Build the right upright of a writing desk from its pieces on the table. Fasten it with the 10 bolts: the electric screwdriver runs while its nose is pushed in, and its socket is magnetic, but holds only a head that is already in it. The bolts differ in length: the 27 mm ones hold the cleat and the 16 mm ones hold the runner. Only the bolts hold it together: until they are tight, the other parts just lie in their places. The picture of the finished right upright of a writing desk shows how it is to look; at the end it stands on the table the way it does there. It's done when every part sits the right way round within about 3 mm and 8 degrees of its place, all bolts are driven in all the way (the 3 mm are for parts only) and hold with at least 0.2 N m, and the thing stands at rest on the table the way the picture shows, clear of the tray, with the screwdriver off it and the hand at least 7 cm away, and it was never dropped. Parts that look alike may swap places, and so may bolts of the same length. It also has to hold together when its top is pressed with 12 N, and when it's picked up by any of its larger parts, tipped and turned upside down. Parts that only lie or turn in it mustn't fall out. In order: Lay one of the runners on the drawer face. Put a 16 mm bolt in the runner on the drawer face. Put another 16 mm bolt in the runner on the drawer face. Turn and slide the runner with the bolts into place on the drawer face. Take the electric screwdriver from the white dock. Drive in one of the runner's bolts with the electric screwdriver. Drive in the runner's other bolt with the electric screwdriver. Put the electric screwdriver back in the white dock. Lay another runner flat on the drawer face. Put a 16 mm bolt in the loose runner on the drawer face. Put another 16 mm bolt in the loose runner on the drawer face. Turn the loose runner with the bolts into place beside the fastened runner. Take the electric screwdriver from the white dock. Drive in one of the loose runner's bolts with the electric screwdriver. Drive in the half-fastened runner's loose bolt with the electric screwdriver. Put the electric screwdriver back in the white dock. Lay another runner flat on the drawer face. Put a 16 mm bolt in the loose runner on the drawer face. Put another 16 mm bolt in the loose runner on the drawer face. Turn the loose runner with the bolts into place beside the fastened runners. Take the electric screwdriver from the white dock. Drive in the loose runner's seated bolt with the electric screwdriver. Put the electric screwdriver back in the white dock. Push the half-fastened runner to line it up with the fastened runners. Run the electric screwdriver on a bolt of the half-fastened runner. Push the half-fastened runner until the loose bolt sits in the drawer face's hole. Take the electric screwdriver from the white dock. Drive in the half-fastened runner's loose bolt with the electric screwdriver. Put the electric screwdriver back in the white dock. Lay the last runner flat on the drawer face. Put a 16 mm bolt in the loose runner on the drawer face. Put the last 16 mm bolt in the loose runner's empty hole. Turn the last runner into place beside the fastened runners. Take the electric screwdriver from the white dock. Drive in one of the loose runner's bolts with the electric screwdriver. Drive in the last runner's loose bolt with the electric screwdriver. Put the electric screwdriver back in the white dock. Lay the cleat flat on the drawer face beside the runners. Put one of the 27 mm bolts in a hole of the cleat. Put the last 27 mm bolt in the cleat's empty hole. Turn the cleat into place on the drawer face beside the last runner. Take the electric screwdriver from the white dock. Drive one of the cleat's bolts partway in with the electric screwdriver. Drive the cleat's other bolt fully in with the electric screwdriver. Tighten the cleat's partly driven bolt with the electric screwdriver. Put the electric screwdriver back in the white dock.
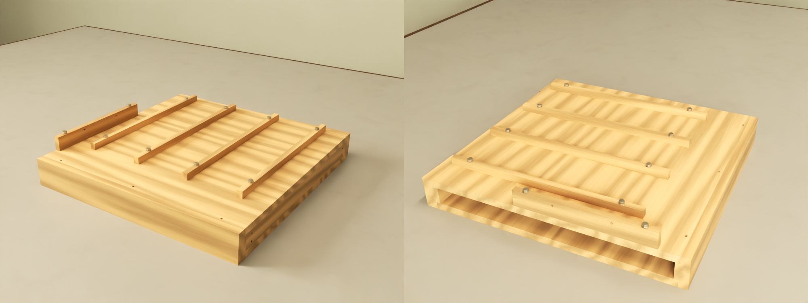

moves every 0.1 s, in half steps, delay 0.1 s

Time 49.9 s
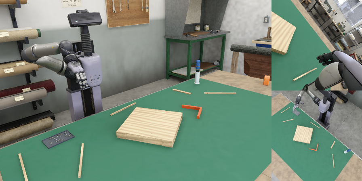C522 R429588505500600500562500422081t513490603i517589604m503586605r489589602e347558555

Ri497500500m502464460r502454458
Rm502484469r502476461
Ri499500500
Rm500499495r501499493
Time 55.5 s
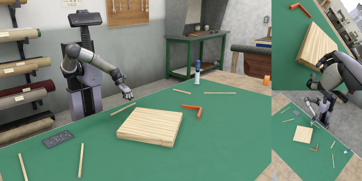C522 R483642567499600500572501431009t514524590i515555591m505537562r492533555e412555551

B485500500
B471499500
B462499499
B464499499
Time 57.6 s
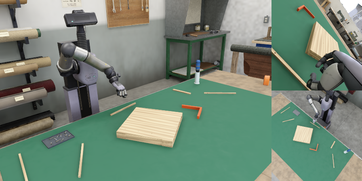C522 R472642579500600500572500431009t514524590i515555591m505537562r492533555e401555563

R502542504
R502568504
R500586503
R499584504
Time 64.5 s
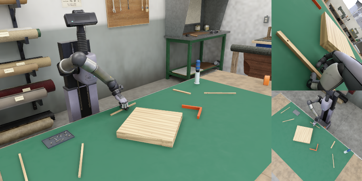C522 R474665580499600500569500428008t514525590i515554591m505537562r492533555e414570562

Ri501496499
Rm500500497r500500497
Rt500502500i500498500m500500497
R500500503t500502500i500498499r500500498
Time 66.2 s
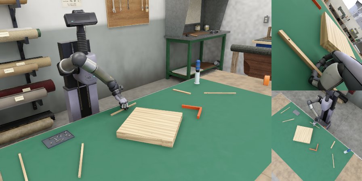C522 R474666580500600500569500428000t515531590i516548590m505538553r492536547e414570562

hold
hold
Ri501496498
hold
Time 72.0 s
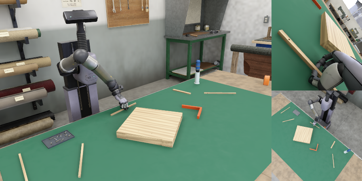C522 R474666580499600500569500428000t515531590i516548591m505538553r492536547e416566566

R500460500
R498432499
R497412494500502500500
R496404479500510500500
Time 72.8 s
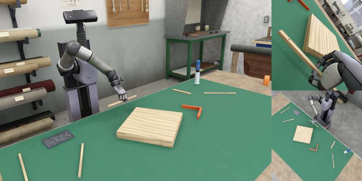C522 R474647573500600500560500420000t515531590i516548591m505538553r492536547e407554567

R501490415500550500500e500514488
R501494415500550500500
R502496413499550502500
R503498411499550502500t501504499
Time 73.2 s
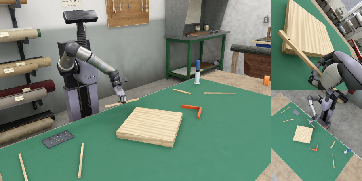C522 R474645559500600501537501407000t515531590i516548591m505538553r492536547e406555566

R502498413497550501500
R500500412498550499500
R500498412498552499500e514532487
R500498412500552500500
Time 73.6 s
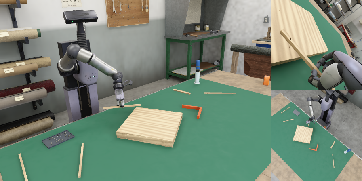C522 R475645545500600501510501401000t516532590i516548591m505538553r492536547e408558565

R500496412500552500500
R499498414500550500500
R500498417500548500500
R498498420498546499500
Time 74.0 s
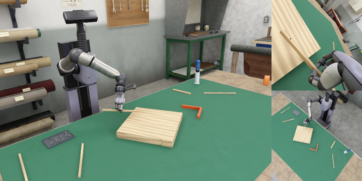C522 R475645531500600501482501402000t516532590i516548591m505538553r492536547e411564563

R499496430497540501500
R498496452497528501500
hold
hold
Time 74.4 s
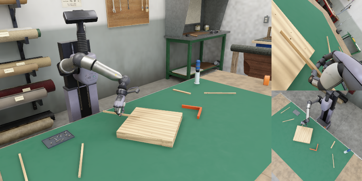C522 R475645520500600501462501407000t516532590i516548591m505538553r492536547e416571562

hold
R499498502
Rt500504498
hold
hold
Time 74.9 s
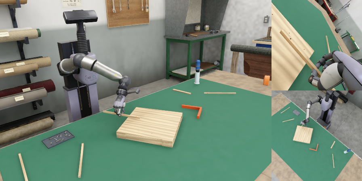C522 R475645520500600500461500408000t516532590i516548591m505538553r492536547e416572563

hold
hold
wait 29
B501505500
B503516500
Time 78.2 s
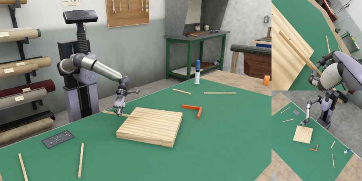C522 R475645520500600500461500408000t515532590i516548591m505538553r492536547e416572563

R502498504500500500500 B505529500
B507541500
B509550499
B511557499
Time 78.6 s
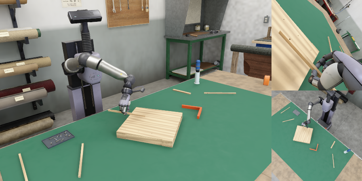C522 R484645525500600500461500408000t515532590i516548591m505538553r492536547e426572568

B511561499
B511562500
B510560500
B510555500
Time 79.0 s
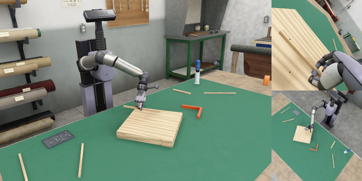C522 R508645538500600500461500408000t515532590i516548591m505538553r492536547e449572580

B508547499
B507536499
B504524500
B502511500
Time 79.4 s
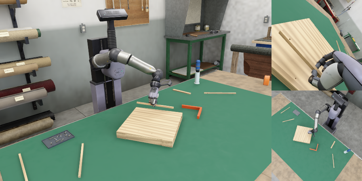C522 R526645548499600500461500408000t515532590i516548591m505538553r492536547e467571590

hold
hold
hold
hold
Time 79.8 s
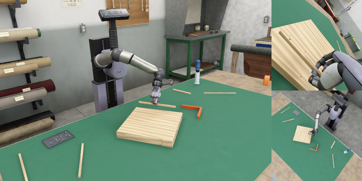C522 R528645549500600500461500408000t515532590i516548591m505538553r492536547e470571592

hold
hold
hold
hold
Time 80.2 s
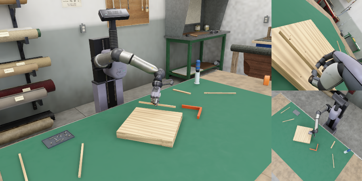C522 R528645549500600500461500408000t515532590i516548591m505538553r492536547e470572592

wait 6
R501500503
R501510503
R502522504
R502532504
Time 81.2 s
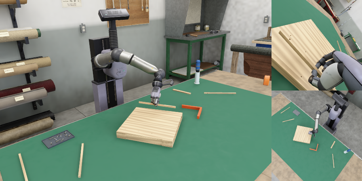C522 R528646549500600500461500408000t515532590i516548591m505538553r492536547e470572592

R502536504
R501534503
R501526503
hold
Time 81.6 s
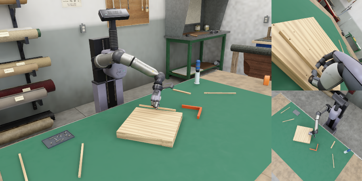C522 R529651549500600500461500408000t515532590i516548591m505538553r492536547e471575592

hold
hold
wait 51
R504504500500498500500
R509510501
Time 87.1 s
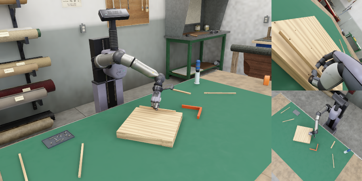C522 R529653549500600500461500408000t515532590i516548591m505538553r492536547e472576592

R510514499500496500500
R507514500
R502510501
R501506503
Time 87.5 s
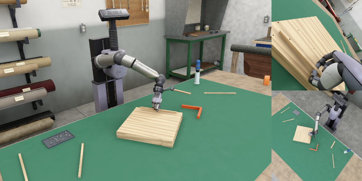C522 R530655549500600501462501407000t515532590i516548591m505538553r492536547e473578592

hold
hold
hold
hold
hold
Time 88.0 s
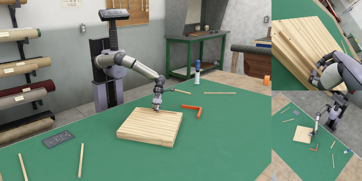C522 R530656549500600501462500407000t515532590i516548591m505538553r492536547e473578592

Ri500497499
Rt500503498m500500501r500500501
Rt500502499i500498499
Rm500499502r500499502
Rt500501500i500499500m500500501r500499501
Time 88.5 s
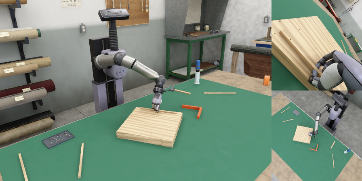C522 R530656549500600501462500407000t515532590i515548591m505538554r492536548e473578592

Rt500501500i500499500m500500499r500500499
Rt500499500i500501500
Rt500498500i500502500
hold
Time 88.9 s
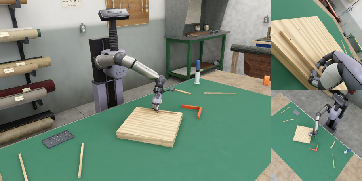C522 R530656549500600501462500407000t515531591i515549591m505538553r492536547e473578592

hold
Rt500496500i499503500m500500502r500499502
Rm500500505r500499504
Rm500498506r500498505
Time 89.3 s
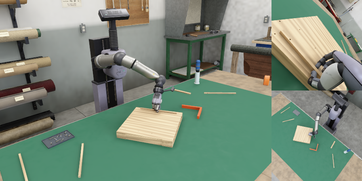C522 R530656549500600501462500407004t515528590i515551592m505537554r492535548e473578592

Ri500501500m500499506r500499505
Ri500501500m500500505r500499504
Rr500500503
Rr500500502
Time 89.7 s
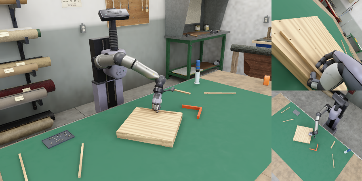C522 R530656549500600501462500407007t515526591i515553592m505536561r492534554e473578592

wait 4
R499496502
R500486500
R498476499
R500468500
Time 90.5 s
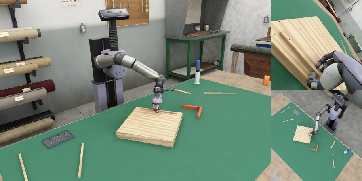C522 R530655549500600501462500407007t515526591i515554592m505537562r492534555e473578592

R499466502
R499474502
hold
hold
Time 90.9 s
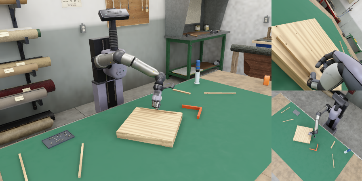C522 R530650548500600501462500407007t515526591i515554592m505537562r492534555e472575592

hold
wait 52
R497498494i500499499
R485498473t500504498i501496498m500500499r500500499e487508486
R474498453t500507497i501493497m500500497r500500497
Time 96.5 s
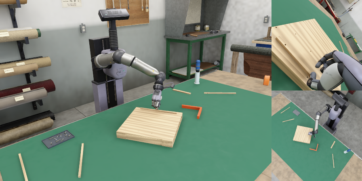C522 R530650548500600501462500407007t515526590i515553591m505537562r492534555e472575592

R468502435t501512494i502489495
R468508435t501513494i502488494m500500497
R477520452t501509497i501492497m500500497r500500498
R488526472t499493503i498507504m500500503r500500503
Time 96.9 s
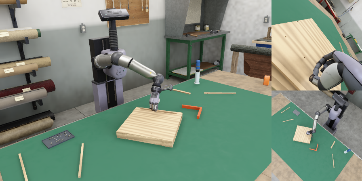C522 R525651538500600501462501407000t516535587i517544587m505537559r492534552e469577589

R495526488t499493503i498507504
R499522497498500499500
hold
hold
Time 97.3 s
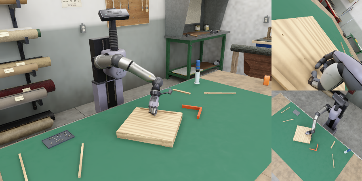C522 R524655536500600501462501407002t514529590i515551591m506537562r492534555e469580588

hold
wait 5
R499500502
R499502502
hold
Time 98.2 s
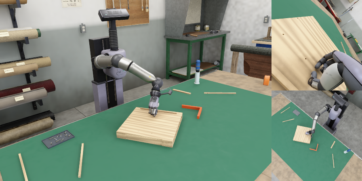C522 R524656536500600500462500407003t514528590i515551592m506537562r492534555e470581588

R501502503
R501502503
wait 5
Ri500501501
Re518488517
hold
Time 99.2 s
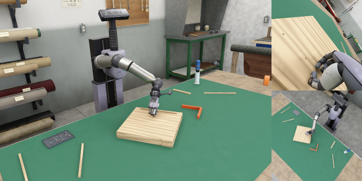C522 R524656536500600500462500407003t514528590i515551591m506537562r492534555e470581588

R501502503i499501502
hold
hold
hold
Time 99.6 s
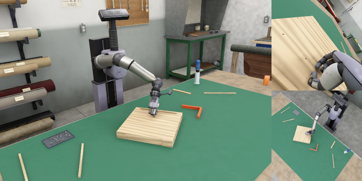C522 R524656536500600500462500407003t514528590i515550591m506537562r492534555e472579590

hold
hold
hold
hold
hold
Ri499502502
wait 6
Ri499503502
R501496503
R501486503
R501472503
R501460503
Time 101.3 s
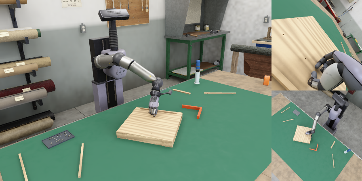C522 R524655536500600500462500407004t514528590i515553593m506537562r492534555e472579590

R501462503i500499499
Ri500498498
hold
hold
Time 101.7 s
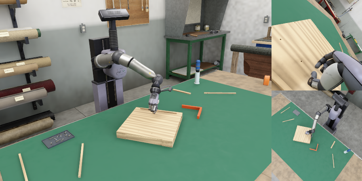C522 R525650536500600500462500407004t514528590i515552592m506537562r492534555e471576591

Ri500499500
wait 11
E497500
E479499
E449498
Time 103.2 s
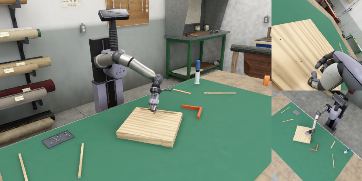C522 R525650536500600500462500407003t514528590i515551592m506537562r492534555e471576591

E415497
E389496
E378496
E385496
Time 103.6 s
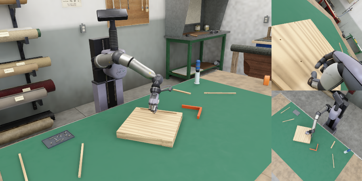C522 R525650536500600500462500407003t514528590i515551592m506537562r492534555e471576591

E408497
E443498
hold
hold
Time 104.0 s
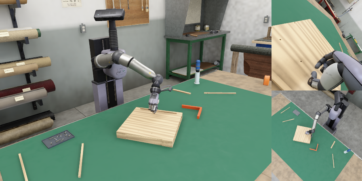C522 R525650536500600500462500407003t514528590i515551592m506537562r492534555e471576591

hold
hold
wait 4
Re491508488
Re480518478
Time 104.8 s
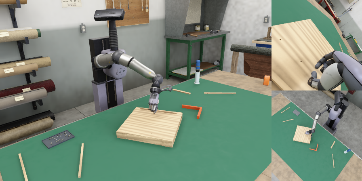C522 R525650536500600500462500407003t514528590i515551592m506537562r492534555e471576591

Re474528469
Re471534468
Re472538470
Re472542472
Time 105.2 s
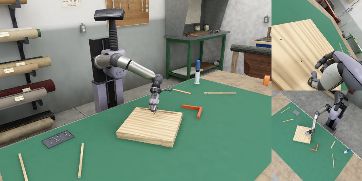C522 R525650536500600500462500407003t514528590i515551592m506537562r492534555e468579587

Re475544475
hold
hold
hold
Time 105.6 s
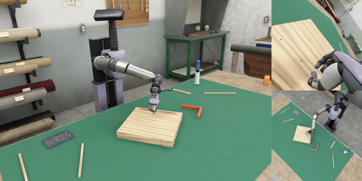C522 R525650536500600500462500407003t514528590i515551592m506537562r492534555e464585583

hold
hold
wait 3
R497486503
R488466503500496500500
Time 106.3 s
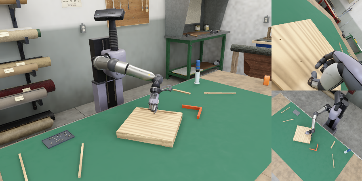C522 R525650536500600500462500407003t514528590i515551592m506537562r492534555e463586583

R465454498500486500500e445464478
R427458495500470500500
R396472495500456500500
R375484496500448500500e332464463
